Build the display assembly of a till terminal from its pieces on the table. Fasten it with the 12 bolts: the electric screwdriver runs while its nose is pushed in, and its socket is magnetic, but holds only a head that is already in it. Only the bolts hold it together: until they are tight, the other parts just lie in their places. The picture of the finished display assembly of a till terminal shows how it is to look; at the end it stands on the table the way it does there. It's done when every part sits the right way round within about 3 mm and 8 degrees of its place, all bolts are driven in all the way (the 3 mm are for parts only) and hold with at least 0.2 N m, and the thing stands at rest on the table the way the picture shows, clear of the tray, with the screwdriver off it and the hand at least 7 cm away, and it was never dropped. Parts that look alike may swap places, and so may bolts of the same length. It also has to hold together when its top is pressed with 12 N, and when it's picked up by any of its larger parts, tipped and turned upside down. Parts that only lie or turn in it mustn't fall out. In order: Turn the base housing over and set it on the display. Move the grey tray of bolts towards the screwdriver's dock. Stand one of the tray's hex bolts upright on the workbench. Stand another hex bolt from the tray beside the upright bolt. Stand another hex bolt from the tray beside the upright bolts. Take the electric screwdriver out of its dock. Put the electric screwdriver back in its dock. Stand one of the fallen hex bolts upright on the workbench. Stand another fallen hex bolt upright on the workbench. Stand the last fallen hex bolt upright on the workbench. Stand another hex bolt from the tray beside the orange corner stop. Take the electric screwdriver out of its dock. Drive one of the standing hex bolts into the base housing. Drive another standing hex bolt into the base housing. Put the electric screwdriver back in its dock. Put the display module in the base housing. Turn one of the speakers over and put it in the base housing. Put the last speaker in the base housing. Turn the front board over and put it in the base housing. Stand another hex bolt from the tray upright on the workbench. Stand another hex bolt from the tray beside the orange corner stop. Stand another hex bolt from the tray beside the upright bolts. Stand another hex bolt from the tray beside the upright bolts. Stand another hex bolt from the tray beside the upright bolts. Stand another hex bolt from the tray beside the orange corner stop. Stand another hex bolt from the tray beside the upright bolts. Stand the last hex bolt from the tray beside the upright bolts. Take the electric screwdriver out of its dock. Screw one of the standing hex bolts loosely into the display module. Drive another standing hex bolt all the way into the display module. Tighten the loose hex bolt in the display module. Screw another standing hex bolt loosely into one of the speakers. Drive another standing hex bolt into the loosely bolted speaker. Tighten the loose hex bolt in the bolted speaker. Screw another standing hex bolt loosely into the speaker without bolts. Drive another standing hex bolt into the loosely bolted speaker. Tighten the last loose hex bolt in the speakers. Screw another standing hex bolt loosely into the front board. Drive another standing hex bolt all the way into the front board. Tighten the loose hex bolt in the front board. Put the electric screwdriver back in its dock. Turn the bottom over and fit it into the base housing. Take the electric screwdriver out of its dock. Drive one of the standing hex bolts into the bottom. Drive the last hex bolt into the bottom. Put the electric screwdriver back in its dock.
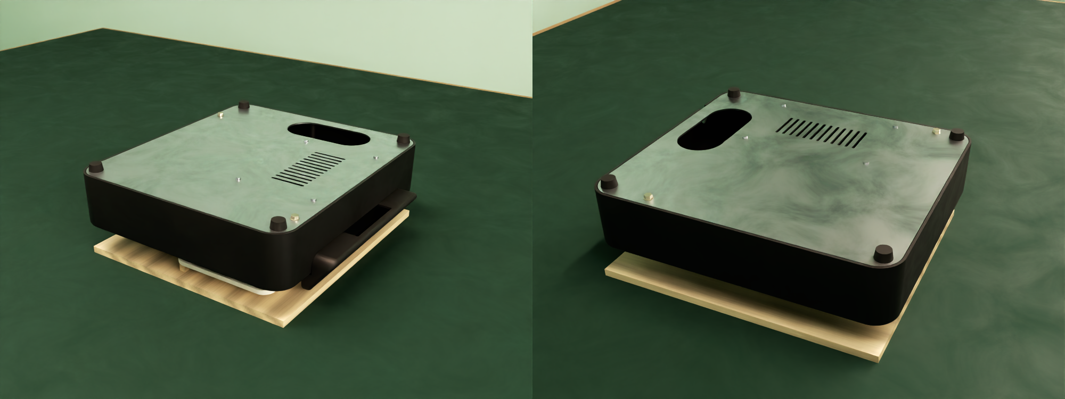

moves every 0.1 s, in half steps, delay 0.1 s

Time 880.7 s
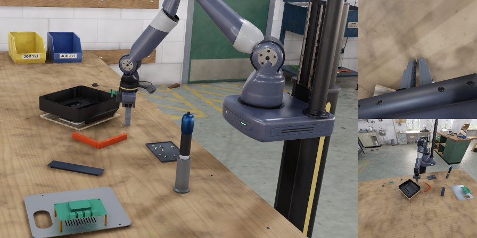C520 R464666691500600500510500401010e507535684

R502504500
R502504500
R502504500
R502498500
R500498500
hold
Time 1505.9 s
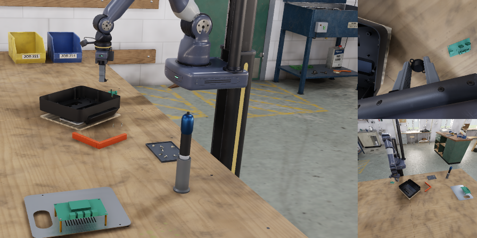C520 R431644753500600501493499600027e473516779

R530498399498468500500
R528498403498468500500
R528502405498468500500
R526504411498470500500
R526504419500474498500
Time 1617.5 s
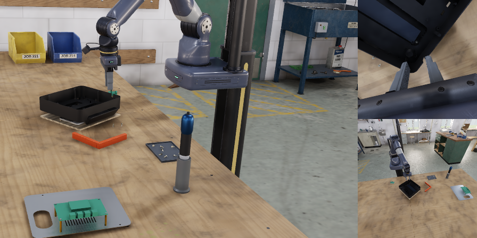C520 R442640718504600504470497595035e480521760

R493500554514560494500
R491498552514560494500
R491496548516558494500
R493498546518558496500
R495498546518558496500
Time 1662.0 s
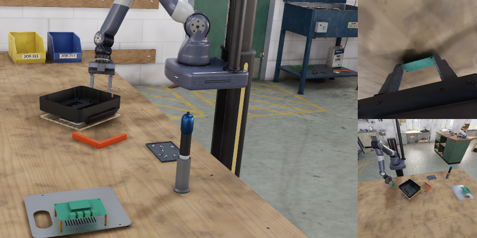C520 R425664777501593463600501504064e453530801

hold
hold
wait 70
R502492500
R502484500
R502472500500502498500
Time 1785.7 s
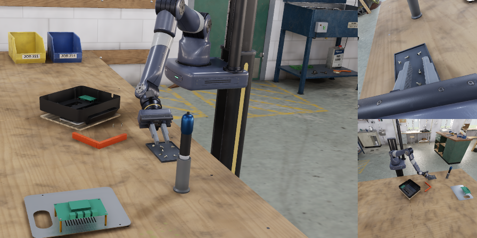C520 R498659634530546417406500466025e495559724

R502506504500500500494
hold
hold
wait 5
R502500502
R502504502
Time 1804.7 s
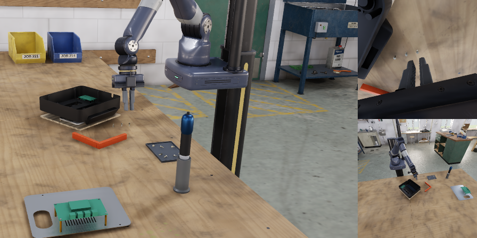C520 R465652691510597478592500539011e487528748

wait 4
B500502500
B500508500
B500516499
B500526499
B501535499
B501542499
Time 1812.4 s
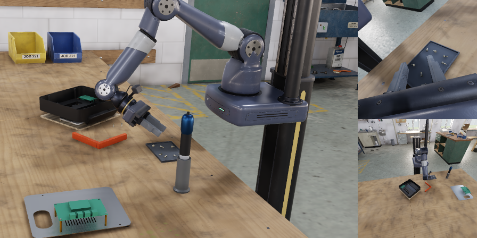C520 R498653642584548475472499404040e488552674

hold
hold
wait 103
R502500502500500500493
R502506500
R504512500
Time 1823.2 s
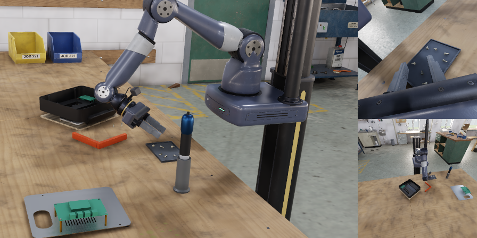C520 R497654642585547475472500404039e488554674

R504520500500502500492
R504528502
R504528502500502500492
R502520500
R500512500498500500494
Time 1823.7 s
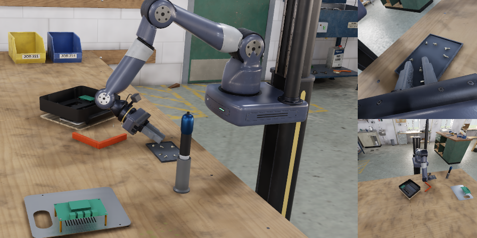C520 R498660642584547474471500404017e486558673

hold
hold
hold
R502498502
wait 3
R502500502
R502502502502500502500
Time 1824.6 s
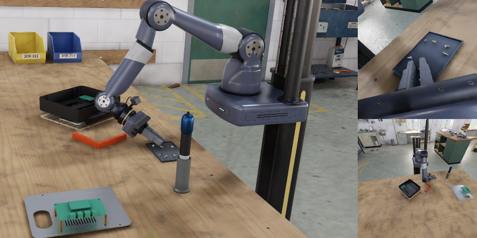C520 R498662642585547474471499404011e486560673

R504506502
R502508500
R502508500
R502506502
R500506502
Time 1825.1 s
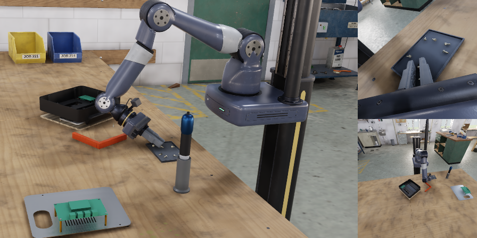C520 R498663642584547474471500404011e486561672

R500504502
R502498502
hold
hold
hold
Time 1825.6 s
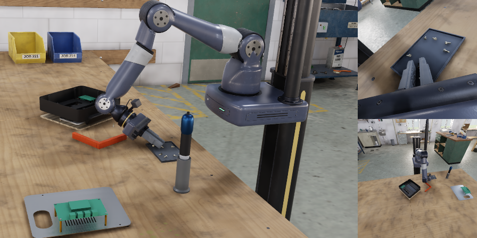C520 R498664642584547474471500404011e485562673

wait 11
R500500500500500500496
hold
R502498502498500500497
R502498502498500500497
R500498502500500500500
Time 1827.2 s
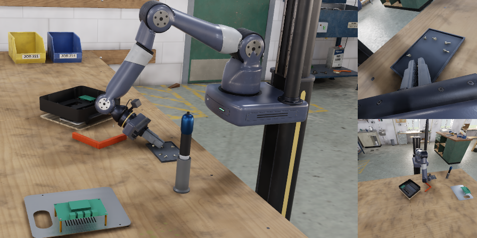C520 R498664642584547474471500404006e485562673

hold
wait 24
R502492502
R502482502
R500470504504500502500
R496464508508500506500
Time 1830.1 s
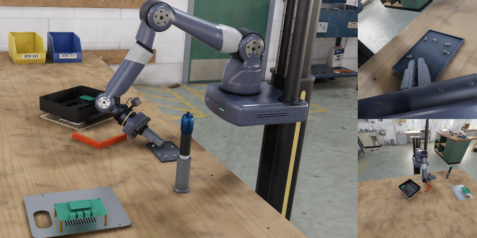C520 R498662642584547474471500404006e486560673

R486466516518502514500
R475476525527502523500
R465490531535504531500
R459500537541506539500
R453506541541508543500
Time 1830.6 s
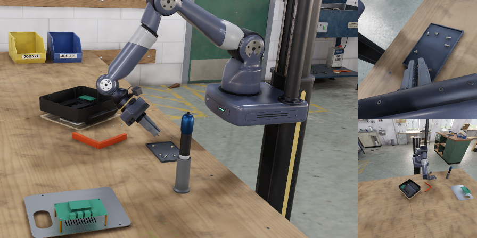C520 R493656647574565484467514407006e491546674

R447508543541510545500
R445506543539512547500
R443504545535514549500
R441504549529514551500
R439504549525516553500
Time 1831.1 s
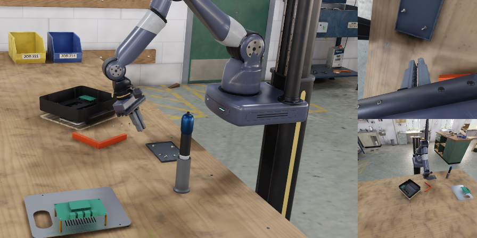C520 R478658659540591507448529420006e499534675

R433502548519520552500
R431502548513520552500
R439506547507518546500
R451512539503514538500
R467520525501510526500
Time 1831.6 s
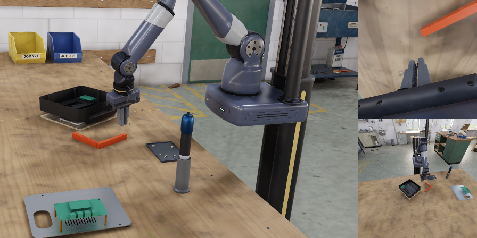C520 R460659671497598519425510435006e502529678

R482524514500506514500
R494518506500502506500
R500512502
hold
hold
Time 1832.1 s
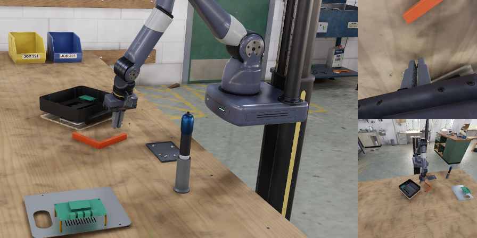C520 R455664675485597520421500439006e499532678

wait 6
R502500502
R504504502
R504506502
R502506502
R502506502
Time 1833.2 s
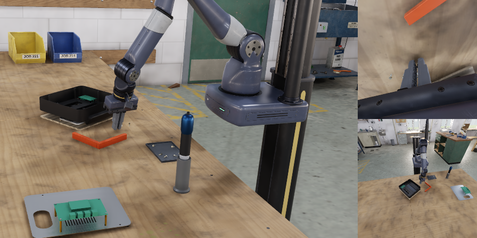C520 R455665675485597520421500439006e499532678

R502506504
R502498502
hold
hold
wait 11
R500500502500500500505
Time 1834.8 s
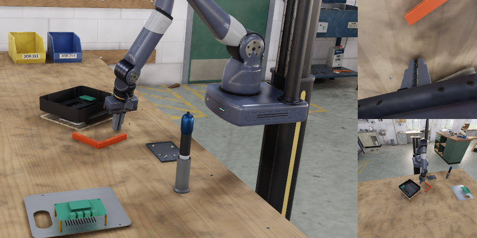C520 R456665675485597520421500439006e499533678

hold
hold
hold
R502498500
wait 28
R502496502
R502490502
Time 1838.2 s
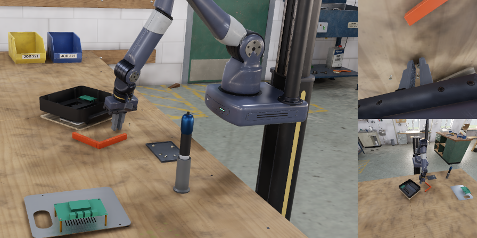C520 R455666675485597520421500439011e499533678

R506484498500500498500
R514478490502496494500
R527474477504488484503
R543476463507480472500
R559482449507474462500
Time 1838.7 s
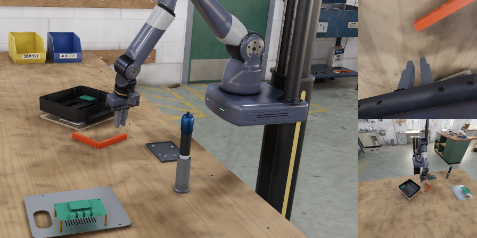C520 R460660671492597522425509434014e501530677

R573490440503470456500
R580496436499468450505
R580496438495468448500
R573492440491470448500
R567486444487472448500
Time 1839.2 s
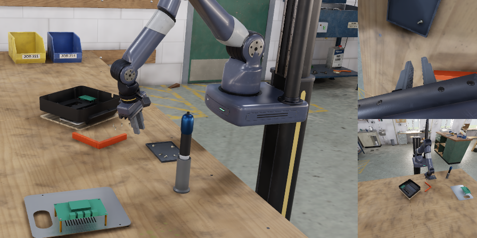C520 R480658654528593525458535416019e504533667

R563484444483474448504
R565486442479476447500
R565488444475476447500
R561488447473478447500
R557488451473480449504
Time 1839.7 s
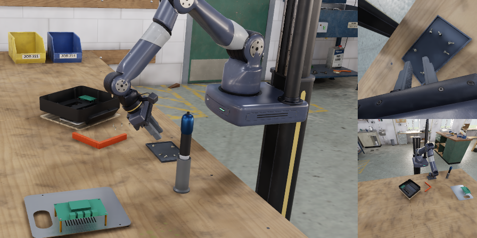C520 R497654638564574521498529404023e502543658

R553492455471480451500
R545500461473482457500
R535508471479488467500
R524518481487492478500
R512530490492496488500
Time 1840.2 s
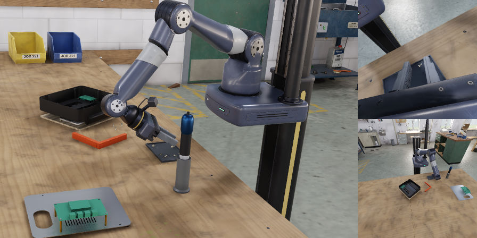C520 R509654627585550519520503402027e500558651

R504534498
R502526504
R500514504
R500506504
hold
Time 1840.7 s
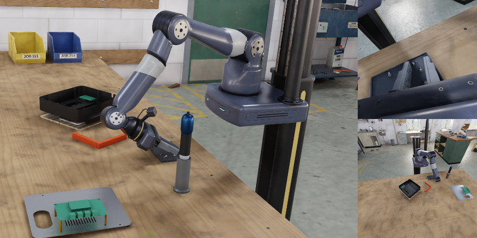C520 R510661626586547519521500402027e499566649

hold
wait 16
R500498502498500500493
R500500500
R500500500500500500492
R500502500500500500491
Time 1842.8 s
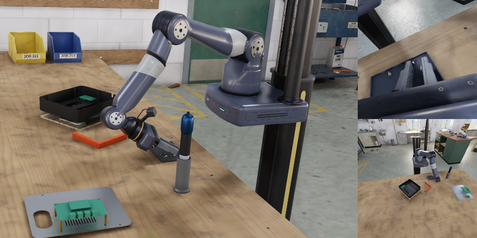C520 R510661627586547518521500402020e498566649

R500502500500502500500
R500504500
R500506502
R502506502
R502504500
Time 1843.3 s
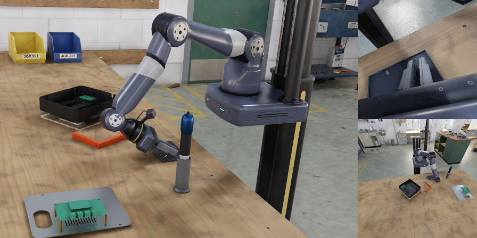C520 R510662626586547518520500402011e498568649

R502504500
R502504502
R502504504
R502504504
R502498502
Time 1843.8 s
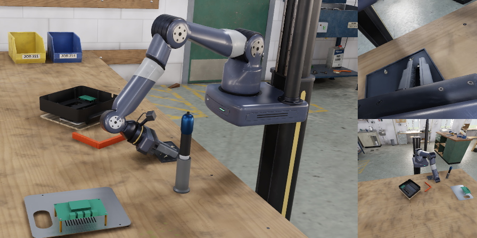C520 R510664626586547518520500402011e498569648

hold
hold
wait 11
R500498502500500500496
hold
R502500502500500500497
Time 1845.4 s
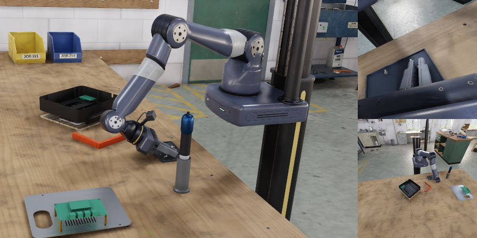C520 R510664626586547518520500402007e498569648

hold
hold
R502500502498500500497
hold
R502500502500500500500
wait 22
R502498502
R500492504
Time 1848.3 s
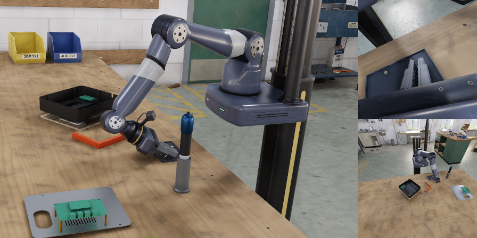C520 R510664626587547518520500402006e498569648

R500484504
R500470508502502504500
R498460514508504508500
R489464526518508516500
R479472538525514525500
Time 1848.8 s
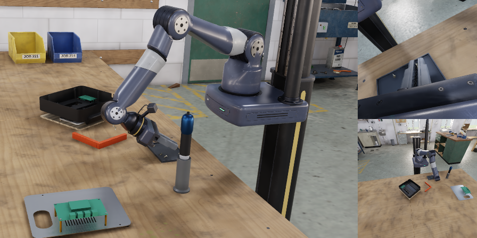C520 R509657628585550518518505402006e499562650

R473486549531518533500
R469498557537522539500
R467504561539526543500
R464506565537526545500
R466506565533526545500
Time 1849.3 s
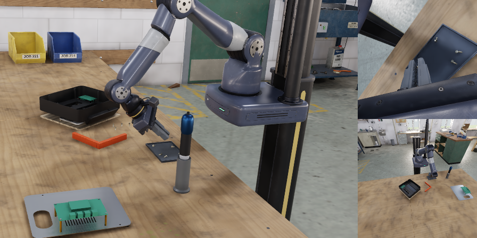C520 R501656642568570522489539408006e500547657

R466506565531528545500
R462502565529530547500
R460500567527532547500
R460500571523534549500
R460500573519536548500
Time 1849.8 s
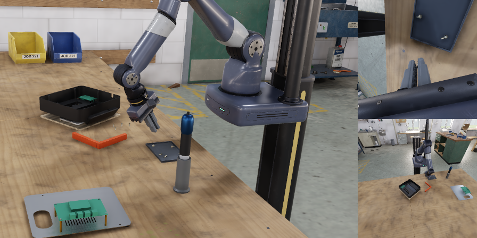C520 R491657661541587528445548431006e503535666

R458498573515538548500
R456498573511540546500
R458498573505542544500
R462500573501544544500
R468508567499540538500
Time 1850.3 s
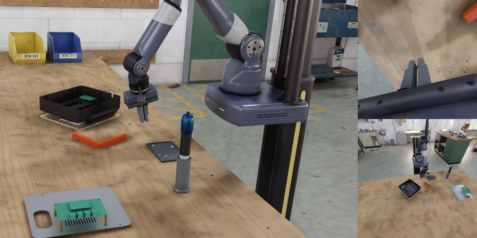C520 R479657681511596527409521464006e505525678

R473516555497534532500
R481524538497524522500
R491526522498512512500
R498524510500506506500
R500516504
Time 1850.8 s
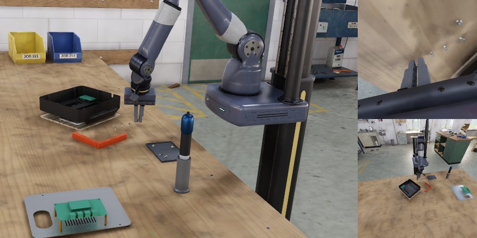C520 R473663692497597524401500487006e502525686

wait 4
R502500500
hold
hold
hold
R500502502
R498504500
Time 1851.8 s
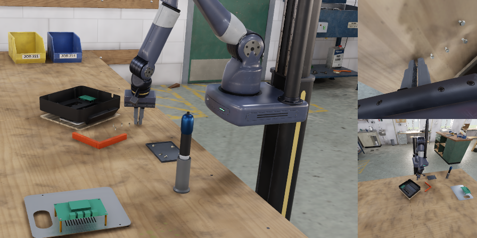C520 R474664692496597524401499487006e501527685

R500506500
R502506502
R502506502
R502500502
hold
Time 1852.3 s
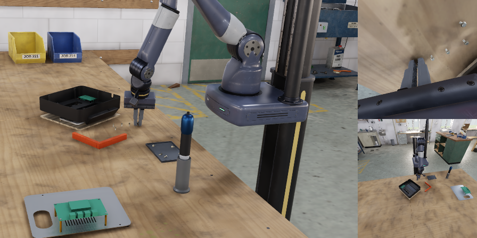C520 R473666692496597525401499487006e500528685

hold
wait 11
R500500502500500500505
hold
hold
R502498500
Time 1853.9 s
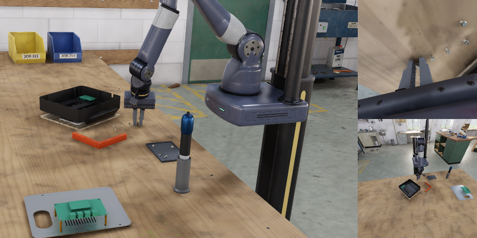C520 R473666692496597525401499487011e500528685

hold
hold
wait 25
R500494502
R502488502
R504482500500496498500
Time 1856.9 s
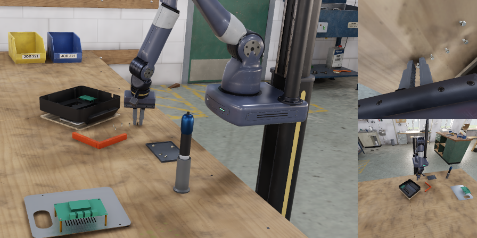C520 R473665692496597525401499487011e500528685

R506476494502490494505
R512476484506480486500
R519480476509468478500
R523484469509460474500
R527490465509454468500
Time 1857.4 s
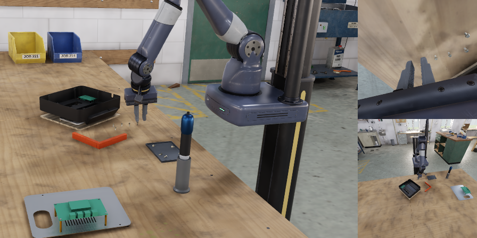C520 R476659688503596529406513469016e504525683

R531494461509452464500
R531494459507452462500
R531494459505454460504
R531492461503456460503
R531492461499456458500
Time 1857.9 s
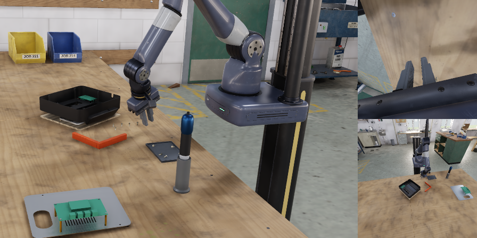C520 R484658677518590540434541437018e505529672

R531492461497456456500
R529492463495458456500
R529492461493460454503
R531492461493462452500
R531492459491464452500
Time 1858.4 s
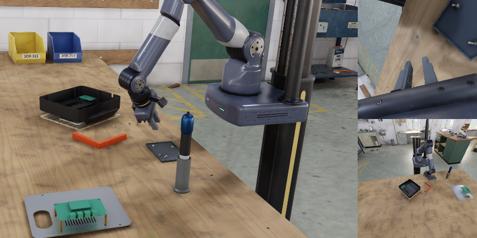C520 R493655665538578549492556417022e505535662

R529492459487466452500
R529490461485468450504
R529490463485470450500
R529492465483470450500
R531492467481472450500
